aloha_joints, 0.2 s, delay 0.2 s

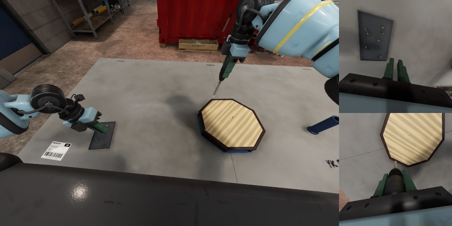R joints 123 23 -86 60 -88 98 -53, 640 -197 247, 0 0 -100, -100 0 0, 36. L joints 93 79 -79 124 -89 69 50, 390 316 96, 2 -30 -95, 14 -94 30, 11. Torso joints 404. Base. Head 5 54. Camera 188 6 539, 58 5 -81, 9 -100 0
[1.623, 1.379, -1.384, 2.161, -1.550, 1.208, 0.872, 0.10, 2.145, 0.404, -1.502, 1.044, -1.540, 1.710, -0.927, 0.33, 0.404, 0.000, 0.000, 0.000, 0.086, 0.944]

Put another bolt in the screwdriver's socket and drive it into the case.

[1.589, 1.414, -1.410, 2.169, -1.764, 1.351, 1.298, 0.10, 2.097, 0.381, -1.521, 0.908, -1.576, 1.650, -1.045, 0.00, 0.404, 0.000, 0.000, 0.000, 0.086, 0.943]
